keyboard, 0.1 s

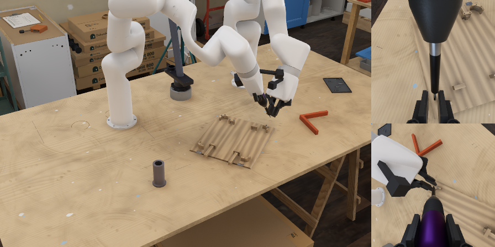R 261 743 1370, 38 82 43, -1 47 -88, 35. L 343 870 1458, -39 82 -42, -73 0 68, 13. Camera 983, 0 54 84, 100 0 0

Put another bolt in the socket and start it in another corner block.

R> x34 L> x1
